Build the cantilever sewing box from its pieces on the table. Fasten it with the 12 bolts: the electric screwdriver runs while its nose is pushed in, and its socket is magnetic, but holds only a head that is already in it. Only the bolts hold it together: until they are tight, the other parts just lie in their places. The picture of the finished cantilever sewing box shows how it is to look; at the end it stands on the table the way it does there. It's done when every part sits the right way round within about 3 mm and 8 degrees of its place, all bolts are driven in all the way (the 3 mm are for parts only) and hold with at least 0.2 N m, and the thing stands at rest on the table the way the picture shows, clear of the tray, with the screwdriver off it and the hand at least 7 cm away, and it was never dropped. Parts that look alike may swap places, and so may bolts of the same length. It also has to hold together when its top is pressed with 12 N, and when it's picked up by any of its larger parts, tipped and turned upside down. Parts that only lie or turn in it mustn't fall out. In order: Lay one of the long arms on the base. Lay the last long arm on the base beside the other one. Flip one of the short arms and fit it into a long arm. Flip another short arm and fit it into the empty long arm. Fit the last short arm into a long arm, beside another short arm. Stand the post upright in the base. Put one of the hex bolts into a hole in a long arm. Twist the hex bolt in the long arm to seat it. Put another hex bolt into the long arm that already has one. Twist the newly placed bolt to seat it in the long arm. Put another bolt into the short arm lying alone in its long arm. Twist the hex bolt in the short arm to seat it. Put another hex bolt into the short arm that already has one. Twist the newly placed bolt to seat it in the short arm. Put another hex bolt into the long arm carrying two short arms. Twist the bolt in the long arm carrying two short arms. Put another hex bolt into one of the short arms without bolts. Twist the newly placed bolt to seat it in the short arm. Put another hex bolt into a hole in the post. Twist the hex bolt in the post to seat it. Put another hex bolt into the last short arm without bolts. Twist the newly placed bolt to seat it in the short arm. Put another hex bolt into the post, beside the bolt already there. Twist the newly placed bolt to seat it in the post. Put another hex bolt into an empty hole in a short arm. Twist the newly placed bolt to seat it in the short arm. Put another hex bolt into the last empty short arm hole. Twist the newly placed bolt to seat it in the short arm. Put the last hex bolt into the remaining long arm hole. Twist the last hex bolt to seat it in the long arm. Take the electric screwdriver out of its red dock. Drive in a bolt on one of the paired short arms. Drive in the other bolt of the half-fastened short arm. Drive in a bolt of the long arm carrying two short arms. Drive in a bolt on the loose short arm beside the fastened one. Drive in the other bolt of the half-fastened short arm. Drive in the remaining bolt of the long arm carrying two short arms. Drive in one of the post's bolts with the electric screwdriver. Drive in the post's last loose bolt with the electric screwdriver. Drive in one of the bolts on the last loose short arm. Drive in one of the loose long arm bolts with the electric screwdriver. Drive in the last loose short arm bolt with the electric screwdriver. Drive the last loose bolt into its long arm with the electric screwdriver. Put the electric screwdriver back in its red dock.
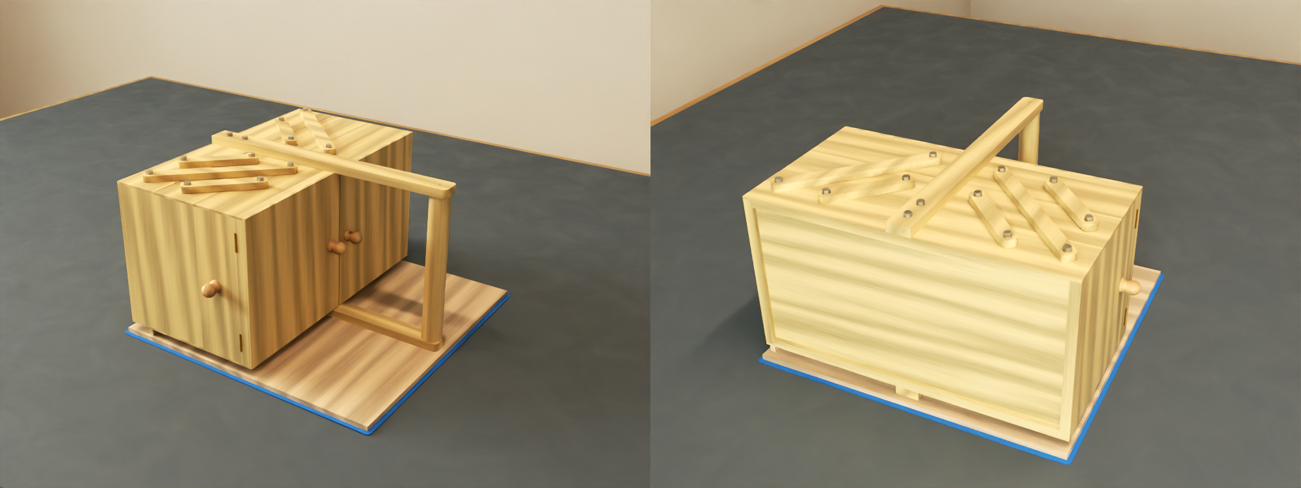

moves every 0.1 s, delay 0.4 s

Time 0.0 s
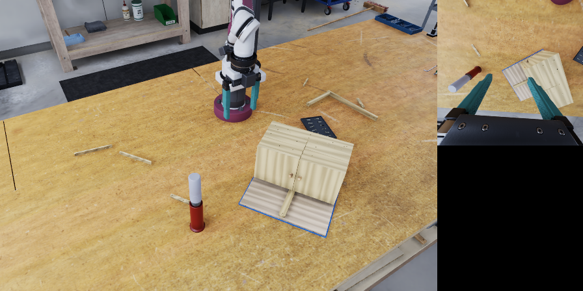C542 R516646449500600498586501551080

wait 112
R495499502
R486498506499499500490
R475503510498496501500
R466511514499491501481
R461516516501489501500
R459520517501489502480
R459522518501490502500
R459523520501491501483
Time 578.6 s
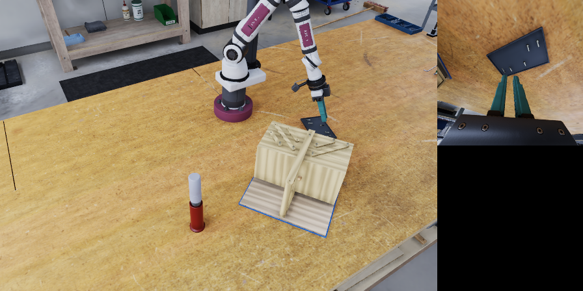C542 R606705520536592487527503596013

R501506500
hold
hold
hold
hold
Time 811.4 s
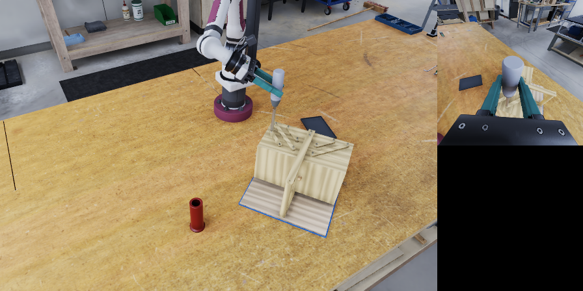C542 R547640467586549485483501402033

hold
R500503500
hold
hold
R501503501
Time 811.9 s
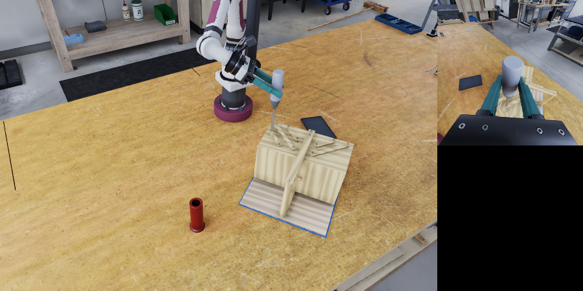C542 R547640467586549485483501402033

hold
hold
R500502499
hold
hold
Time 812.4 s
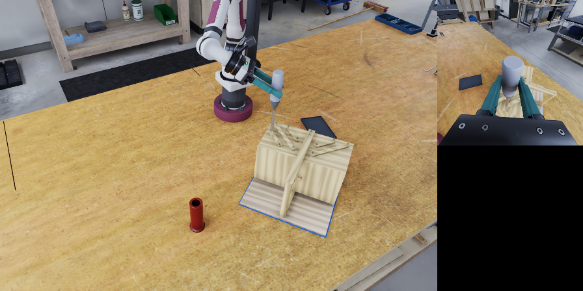C542 R546641467586549485483501402033

R500502500
hold
hold
hold
hold
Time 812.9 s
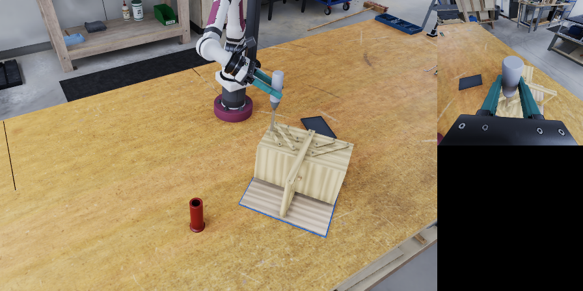C542 R546641467586549486483501401033

hold
hold
hold
R500502500
R500503500
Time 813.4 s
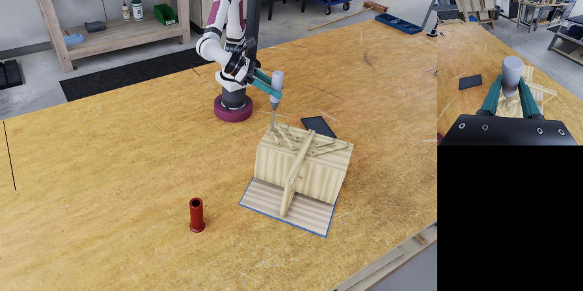C542 R546641467586549485483501402033

hold
hold
R500503500
hold
hold
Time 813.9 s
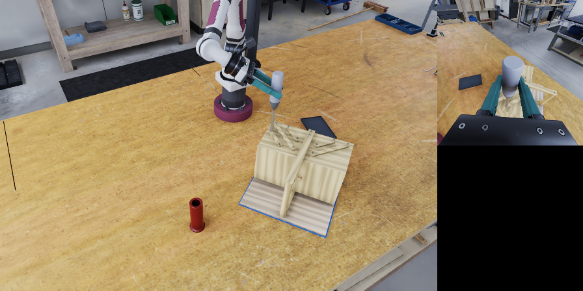C542 R546641467586549485483501402033

hold
hold
hold
R500503500
hold
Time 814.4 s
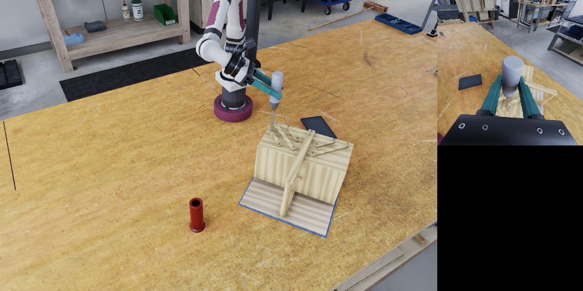C542 R546641467586549485483501402033

hold
hold
hold
R500503500
hold
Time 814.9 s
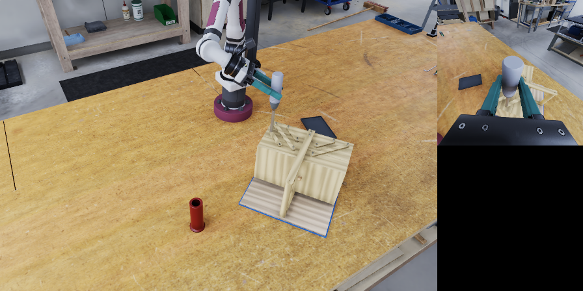C542 R546642467586549485483501402033

hold
R501503500
hold
hold
hold
